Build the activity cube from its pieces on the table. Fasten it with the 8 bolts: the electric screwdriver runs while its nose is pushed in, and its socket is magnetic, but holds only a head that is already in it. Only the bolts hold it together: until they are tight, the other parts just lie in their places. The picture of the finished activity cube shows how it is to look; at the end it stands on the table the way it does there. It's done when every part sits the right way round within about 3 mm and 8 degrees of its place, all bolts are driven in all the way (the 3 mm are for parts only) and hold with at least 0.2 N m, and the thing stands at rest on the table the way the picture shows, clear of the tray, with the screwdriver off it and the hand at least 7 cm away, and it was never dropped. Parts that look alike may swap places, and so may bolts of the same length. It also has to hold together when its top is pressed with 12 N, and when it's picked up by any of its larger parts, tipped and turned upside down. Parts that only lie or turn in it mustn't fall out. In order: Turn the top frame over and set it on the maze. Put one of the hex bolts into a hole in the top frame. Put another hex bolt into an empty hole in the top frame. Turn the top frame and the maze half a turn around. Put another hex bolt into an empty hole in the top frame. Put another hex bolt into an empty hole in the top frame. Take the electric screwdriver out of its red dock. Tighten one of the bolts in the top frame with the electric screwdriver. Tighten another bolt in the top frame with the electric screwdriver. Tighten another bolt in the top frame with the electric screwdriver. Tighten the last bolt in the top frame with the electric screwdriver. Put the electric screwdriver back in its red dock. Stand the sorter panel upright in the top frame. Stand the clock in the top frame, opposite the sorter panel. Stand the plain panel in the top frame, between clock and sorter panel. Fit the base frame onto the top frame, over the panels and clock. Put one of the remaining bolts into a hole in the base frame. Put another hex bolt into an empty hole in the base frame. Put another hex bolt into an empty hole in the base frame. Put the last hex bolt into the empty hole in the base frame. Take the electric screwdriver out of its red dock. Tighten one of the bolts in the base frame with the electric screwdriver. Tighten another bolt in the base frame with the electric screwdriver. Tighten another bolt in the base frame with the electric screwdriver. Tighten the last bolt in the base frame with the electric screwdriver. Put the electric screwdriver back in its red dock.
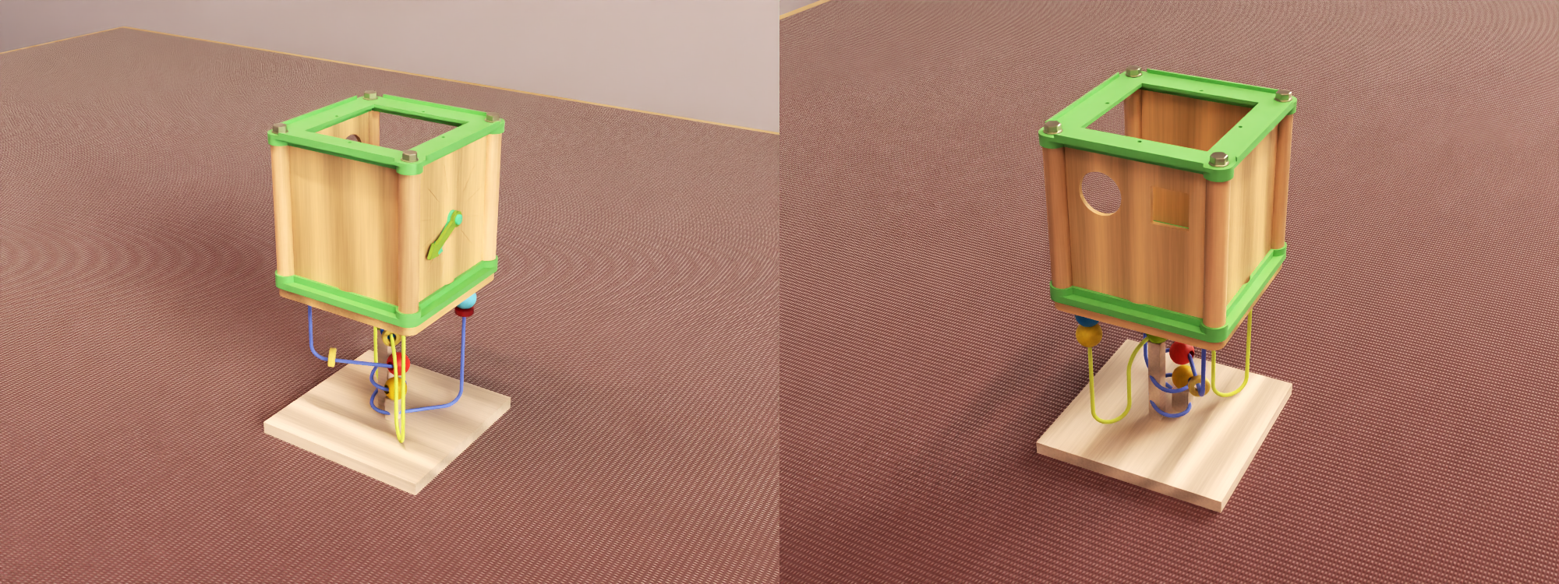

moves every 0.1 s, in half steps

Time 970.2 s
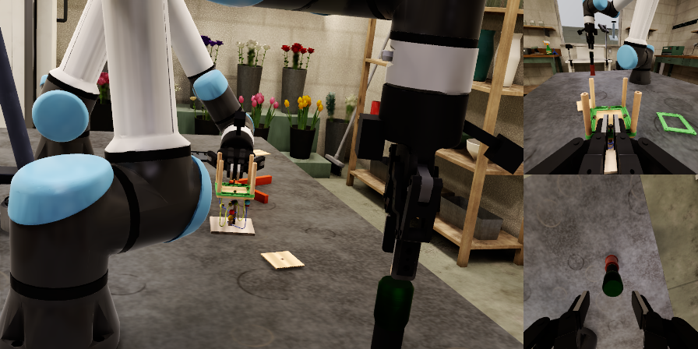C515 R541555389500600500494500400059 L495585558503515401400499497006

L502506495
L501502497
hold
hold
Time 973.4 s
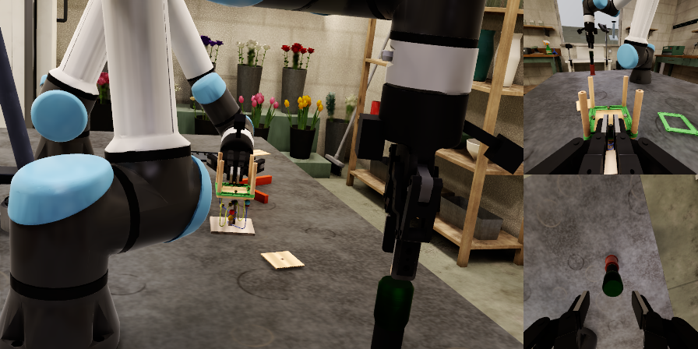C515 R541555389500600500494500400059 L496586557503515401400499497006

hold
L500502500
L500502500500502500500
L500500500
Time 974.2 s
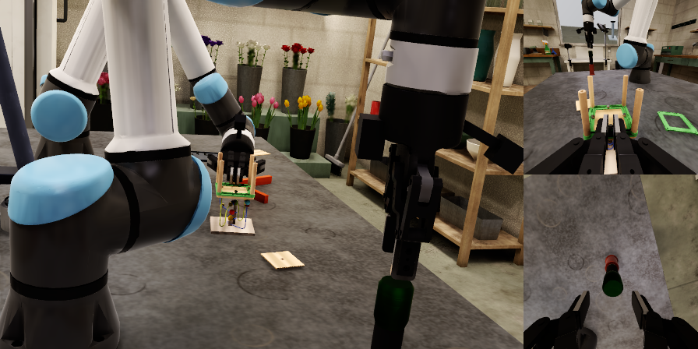C515 R541555389500600500494500400059 L496586557502515401400499498006

L500502500
hold
hold
hold
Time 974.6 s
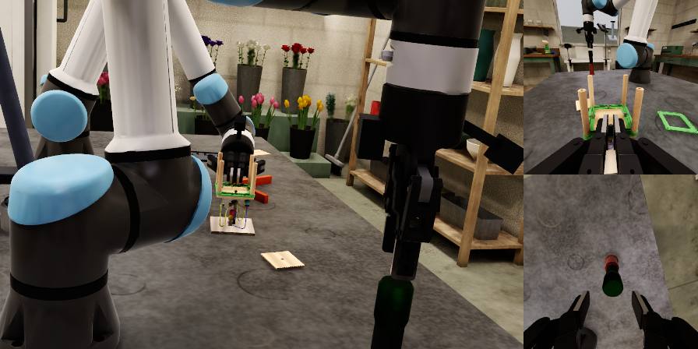C515 R541555389500600500494500400059 L496587557502515401400499498006

hold
hold
hold
hold
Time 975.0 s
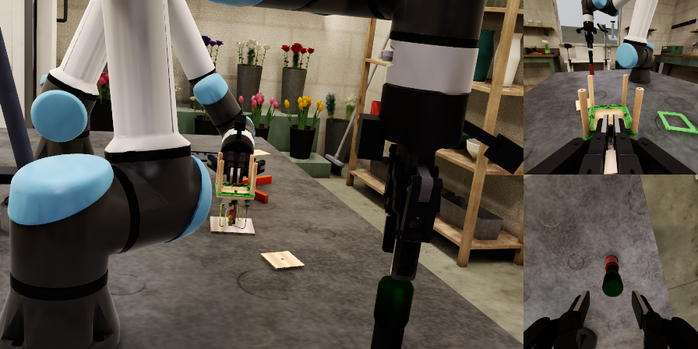C515 R541555389500600500494500400059 L496587557502515401400499498006

hold
hold
hold
hold
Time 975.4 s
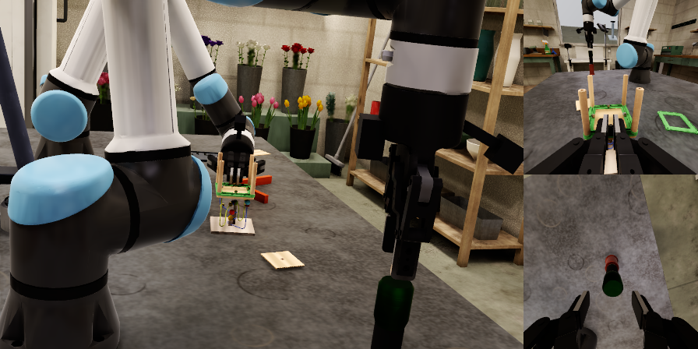C515 R541555389500600500494500400059 L496587557502515401400499498006

hold
hold
hold
hold
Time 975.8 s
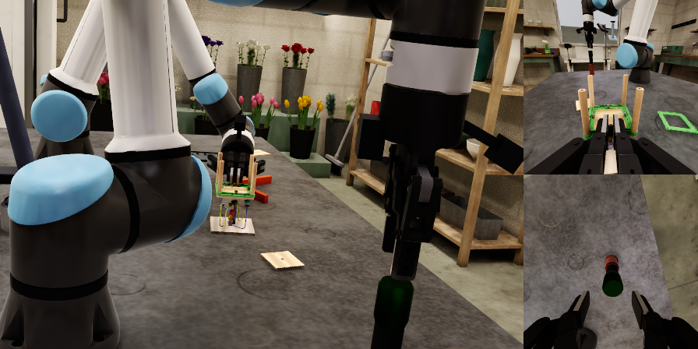C515 R541555389500600500494500400059 L496587557502515401400499498006

hold
hold
hold
hold
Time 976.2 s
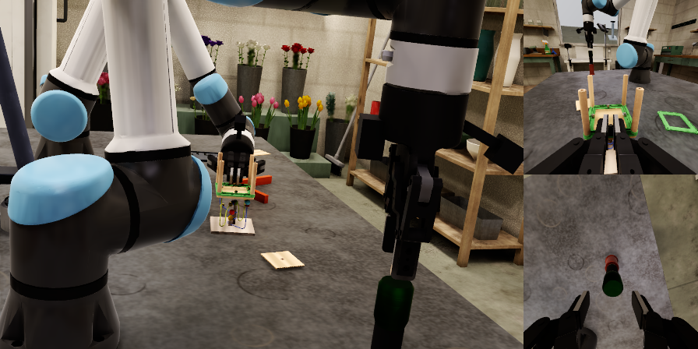C515 R541555389500600500494500400059 L496587557502515401400499498006

hold
hold
L500500500500500500506
hold
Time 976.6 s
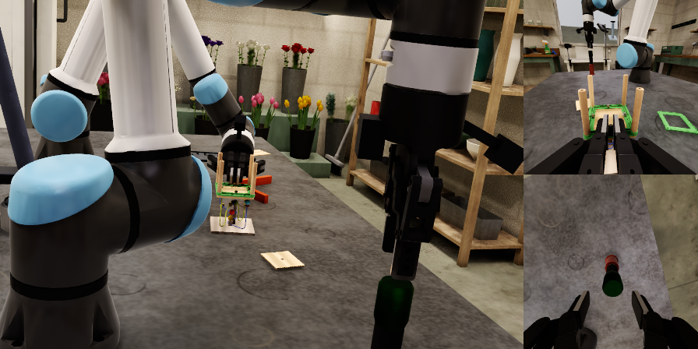C515 R541555389500600500494500400059 L496587557502515401400499498011

hold
hold
hold
hold
